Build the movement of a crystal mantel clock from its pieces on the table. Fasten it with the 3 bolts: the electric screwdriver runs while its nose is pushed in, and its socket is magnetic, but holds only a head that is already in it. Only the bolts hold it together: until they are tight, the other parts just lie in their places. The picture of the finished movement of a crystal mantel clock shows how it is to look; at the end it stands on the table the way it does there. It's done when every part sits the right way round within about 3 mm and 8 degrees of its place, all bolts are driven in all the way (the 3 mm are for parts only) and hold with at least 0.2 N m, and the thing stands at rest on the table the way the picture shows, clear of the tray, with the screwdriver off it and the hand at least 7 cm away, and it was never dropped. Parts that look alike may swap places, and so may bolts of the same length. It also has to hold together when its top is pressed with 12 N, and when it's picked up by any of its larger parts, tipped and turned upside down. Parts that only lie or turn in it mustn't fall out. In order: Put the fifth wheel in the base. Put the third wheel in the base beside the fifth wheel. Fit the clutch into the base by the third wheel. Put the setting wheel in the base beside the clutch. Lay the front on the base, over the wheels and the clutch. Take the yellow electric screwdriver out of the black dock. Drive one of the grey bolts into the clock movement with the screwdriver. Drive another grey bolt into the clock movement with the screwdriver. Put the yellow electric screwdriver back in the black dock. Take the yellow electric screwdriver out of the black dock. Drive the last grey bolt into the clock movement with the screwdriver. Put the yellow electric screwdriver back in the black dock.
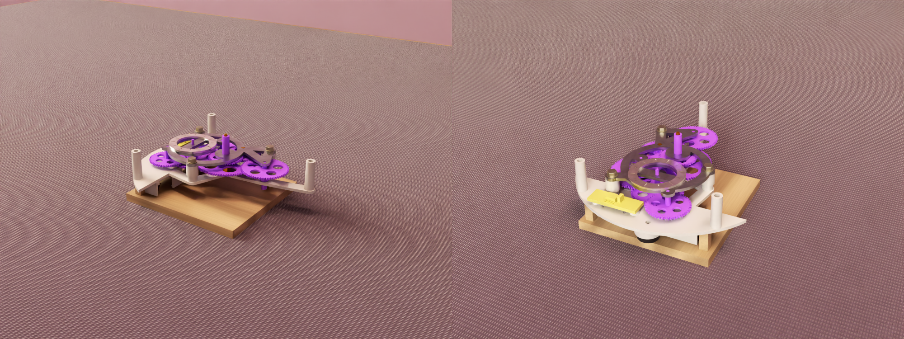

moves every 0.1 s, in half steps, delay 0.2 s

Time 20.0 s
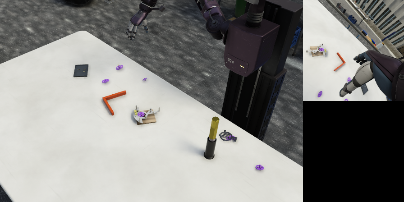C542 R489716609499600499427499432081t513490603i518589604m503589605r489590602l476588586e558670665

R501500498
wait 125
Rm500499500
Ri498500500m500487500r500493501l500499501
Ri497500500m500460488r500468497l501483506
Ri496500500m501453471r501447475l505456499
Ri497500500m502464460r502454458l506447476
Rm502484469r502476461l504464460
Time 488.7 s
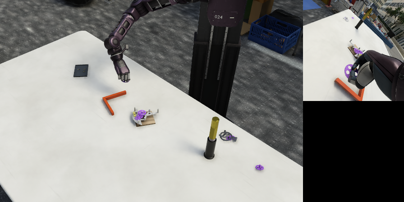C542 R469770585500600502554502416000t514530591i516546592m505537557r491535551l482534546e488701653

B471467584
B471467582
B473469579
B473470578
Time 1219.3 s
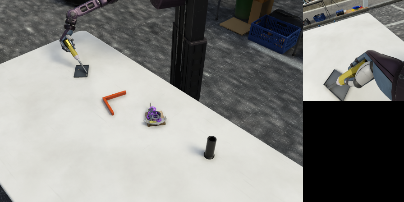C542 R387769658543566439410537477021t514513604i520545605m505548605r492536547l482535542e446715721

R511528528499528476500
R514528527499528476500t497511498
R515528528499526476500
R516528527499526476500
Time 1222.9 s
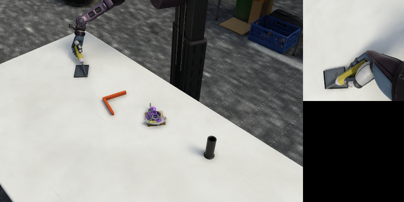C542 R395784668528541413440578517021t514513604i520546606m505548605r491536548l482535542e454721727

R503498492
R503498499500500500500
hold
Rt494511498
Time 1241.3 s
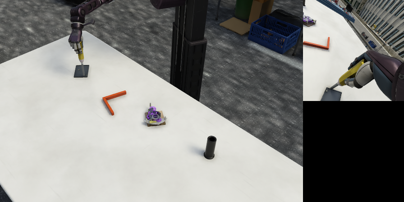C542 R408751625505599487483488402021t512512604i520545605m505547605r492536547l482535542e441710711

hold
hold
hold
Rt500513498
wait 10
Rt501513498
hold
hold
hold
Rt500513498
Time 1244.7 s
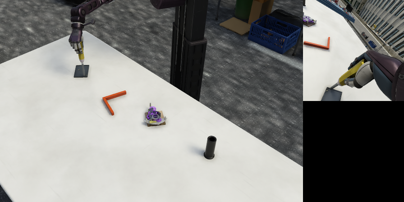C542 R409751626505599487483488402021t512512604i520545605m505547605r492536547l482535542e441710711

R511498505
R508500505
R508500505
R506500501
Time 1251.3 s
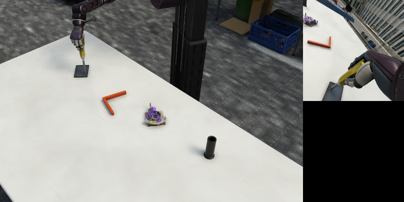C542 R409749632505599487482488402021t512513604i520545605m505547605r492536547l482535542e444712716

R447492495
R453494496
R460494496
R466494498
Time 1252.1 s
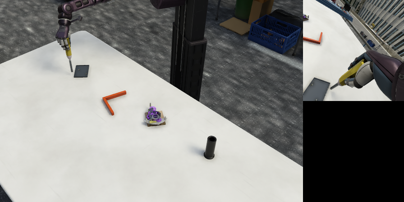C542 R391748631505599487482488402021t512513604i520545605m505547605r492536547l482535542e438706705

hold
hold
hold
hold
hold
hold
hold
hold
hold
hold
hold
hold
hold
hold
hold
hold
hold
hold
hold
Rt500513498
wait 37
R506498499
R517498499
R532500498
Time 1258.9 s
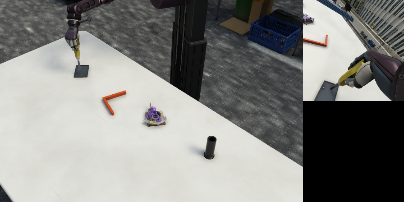C542 R404750631505599487482488402021t512513604i520545605m505547605r492536547l482535542e442711713

hold
hold
hold
hold
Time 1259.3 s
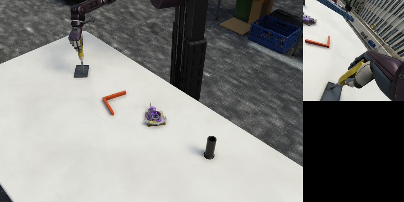C542 R407751631505599487482488402021t512513604i520545605m505547605r492536547l482535542e444713714

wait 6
R504498500
hold
hold
hold
hold
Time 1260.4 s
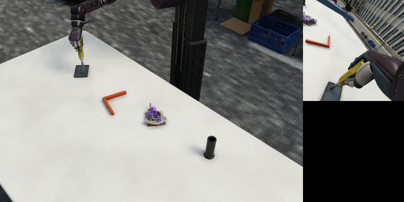C542 R408751631505599487482488402021t512513604i520545605m505547605r492536547l482535542e444713715

hold
Rt501513498
hold
hold
Rt500513498
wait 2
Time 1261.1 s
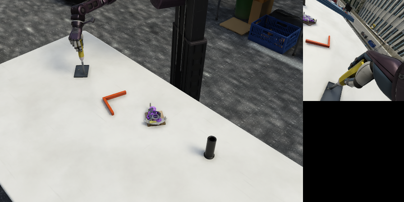C542 R408751631505599487482488402021t513513604i520545605m505547605r492536547l482535542e444713715

hold
hold
hold
hold
hold
hold
hold
Rt499513498
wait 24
R501504498
R501510498
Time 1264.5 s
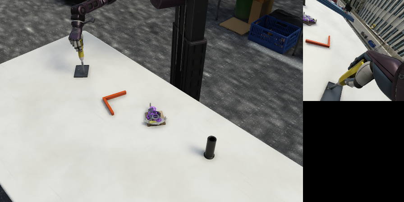C542 R408751631505599487482488402021t512513604i520545605m505547605r492536547l482535542e444713715

R506510499
R509506501
R513500501
R517498499
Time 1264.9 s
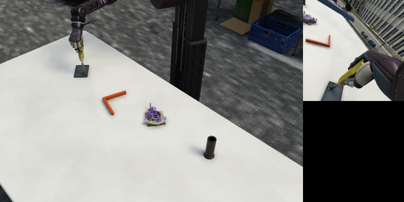C542 R408753631505599487482488402021t512513604i520545605m505547605r492536547l482535542e444713714

R516498493
R511498490
R501494491
R491488499
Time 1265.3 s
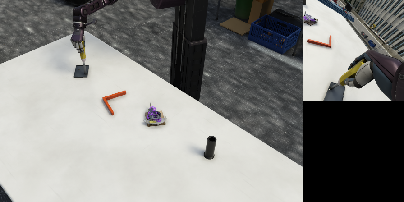C542 R410753631505599487482488402021t512513604i520545605m505547605r492536547l482535542e445714715

R494484513
R500484526
R507490530e500494533
R509498527
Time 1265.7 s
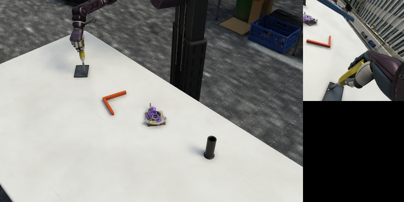C542 R409752632505599487482488402021t512513604i520545605m505547605r492536547l482535542e444714715

R509508515
R507512507
R504508500
R503502499
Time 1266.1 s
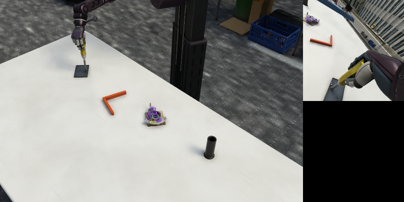C542 R410752636505599487482488402021t512513604i520545605m505547605r492536547l482535542e445713721

hold
hold
Rt500513498
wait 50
R501498498500502500500
R491498504500510493500
R478500510498522485500
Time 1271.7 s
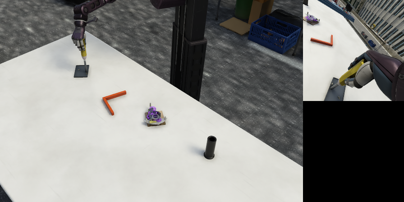C542 R410753637505599487482488402021t512513604i520545605m505547605r492536547l482535542e445714721

R469500512497528479500
R467500512495530478500
R469500512495532478500t501513498
R470502514497532479500
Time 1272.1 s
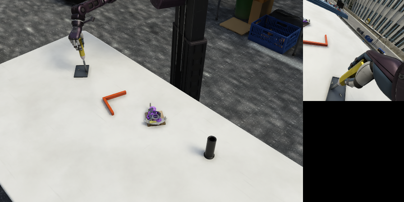C542 R406754638514598484467489406021t512513604i520545605m505547605r492536547l482535542e445714720

R472506515498532477500
R471506517495530478500
R472508518495530478500
R473510521497530479500
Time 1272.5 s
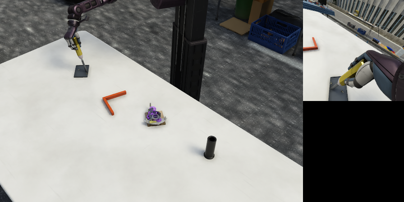C542 R400755641525594476446493416021t513513604i520545605m505547605r492536547l482535542e445714720

R476512523498530477500t500513498
R476512523498532477500
R478514524497532479500
R480516525498530480500
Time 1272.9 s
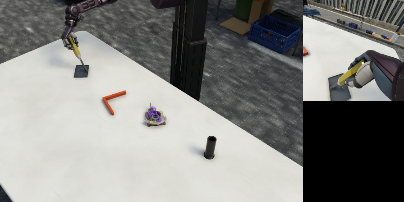C542 R394757645534588468429501429021t513513604i520545605m505547605r492536547l482535542e445714719

R483518527498530480500
R486520529498530477500
R488522530498530477500
R489522529498530477500
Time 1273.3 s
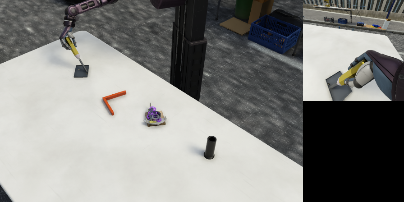C542 R390760650539582458417511446021t513513604i520545605m505547605r492536547l482535542e446715720

R492522528499530478500
R494524529499530478500
R495524530498528477500t499512498i499496499
R497526531498528477500
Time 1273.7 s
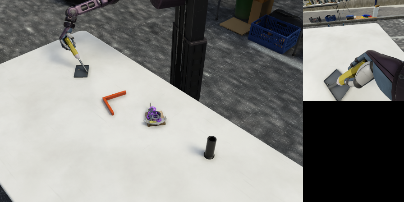C542 R388765656542574448410524463021t513513604i520545605m505547605r492536547l482535542e447716721

R501526529498528477500t498512498
R505526529498530477500
R508526529498528477500t497512498
R510526530499528476500
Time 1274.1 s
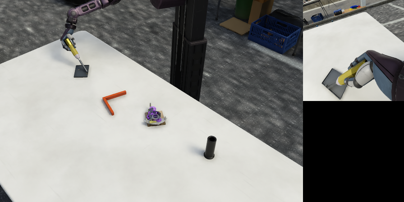C542 R387770661542566437410539480021t514513604i520545606m505547605r491536547l482535542e448717722

R511526528499526476500
R514526527499528476500e508504517
R516526527499526476500
R518526528499526476500
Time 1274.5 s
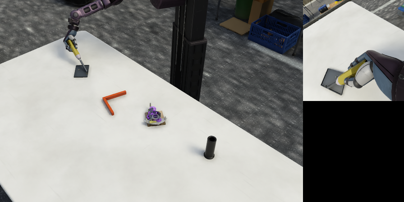C542 R388775667539557428416554496021t514513604i520545606m505547605r491536547l482535542e451719724

R522526525499526476500t496512498
R523526524497528475500
R526524523497528475500i499495498
R526524519497526475500
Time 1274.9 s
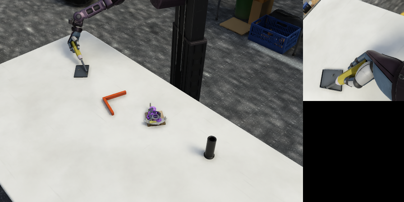C542 R392780672534548419427568510021t514513604i520546606m505547605r491536548l482535542e453720728

R520514505499516483500
R510504492500506493500t495512498
R503500483
R503500480
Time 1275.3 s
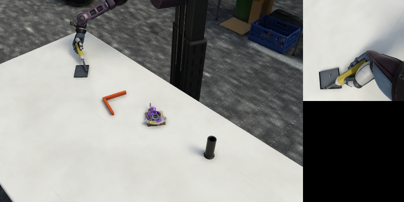C542 R395784675527541413440578518021t514513604i520545606m505547605r491536548l482535542e457722730

R504500482
R506498483
R506498487
hold
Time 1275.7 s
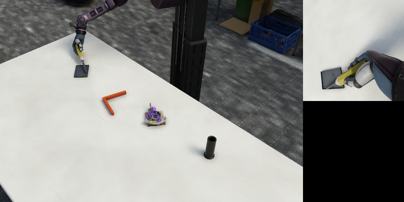C542 R395784671527541413440578518021t514513604i520545606m505547605r491536548l482535542e457723729

hold
hold
Rt494511498
hold
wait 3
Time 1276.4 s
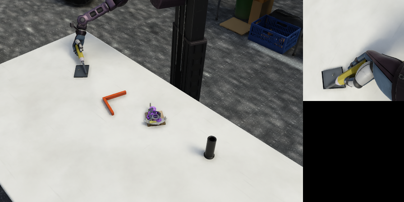C542 R395784670527541413440578518021t514513604i520546606m505547605r491536548l482535542e457723728

R502500497
R501500494
R503498492
R503498492
hold
R501498494
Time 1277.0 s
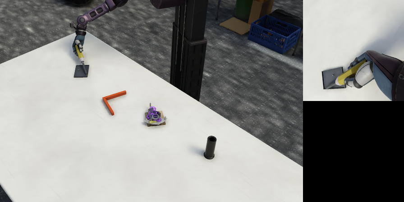C542 R395784670527541413440578518021t514513604i520545606m505547605r491536548l482535542e457723728

R501498494m500492496
R503498492
R503498492
R503498492
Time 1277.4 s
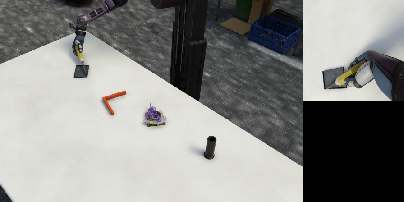C542 R395784669527541413440578518021t514513604i520545605m505547605r491536548l482535542e456723727

R503498495
R503498495
R503498495
R504498493
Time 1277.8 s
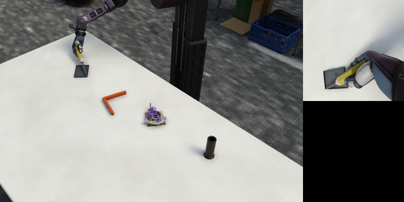C542 R395784668527541413440578518021t513513604i520545605m505548605r491536548l482535542e456723727

R503500492
R503500492
R503498499
hold
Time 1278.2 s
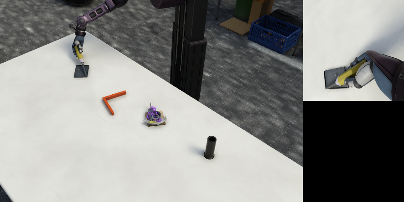C542 R395784667527541413440578518021t513513604i520545605m505548605r491536547l482535542e456723726

hold
hold
hold
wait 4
R504500498
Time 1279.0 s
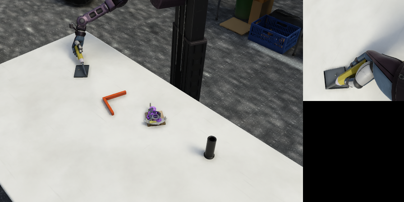C542 R395784667527541413440578518021t513513604i520545605m505548605r491536547l482535542e456723726

R505500496
R504502493
R506502490
R507500488
R508502486
R507502488
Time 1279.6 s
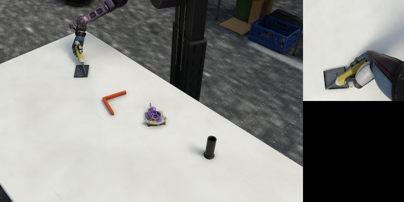C542 R395784667527541413440578518021t513513604i520545605m505548605r491537547l482535542e456723726

R510502487502500501500t495512498
R515502488502502501500i499496499
R520502491502508501500
R524502496503512499500
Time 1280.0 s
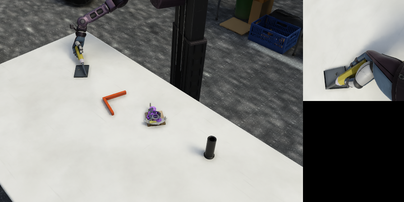C542 R396784666526541413440578519021t513513604i520545605m505547605r491537547l482535542e457724726

R527502498503514499500
R527502498503512499500
R525500497502512501500
R524500496502512501500
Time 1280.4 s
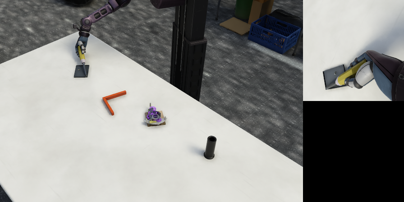C542 R399784667518541411442578524021t512513604i520545606m505548605r491537547l482535542e461725731

R517500496
R509498496
R504498498
R503498499t497512499
